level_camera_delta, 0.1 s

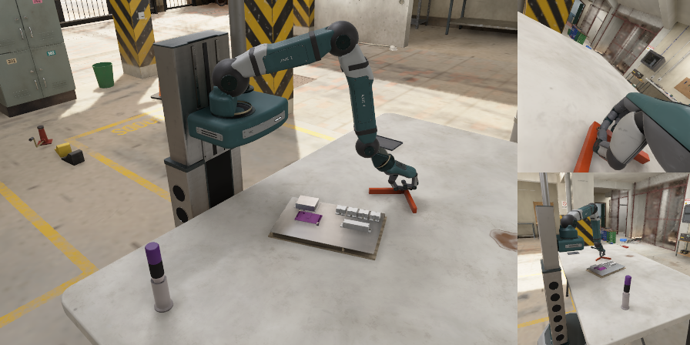R 472 800 1298, 16 98 10, 97 -14 -18, 0, tips 18 38 106, 19 51 108, 7 43 70. Base. Camera 815, -2 48 88, 100 4 0

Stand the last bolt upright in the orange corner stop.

R500500500500500500500t500502499i500499500m500500500 B500500500
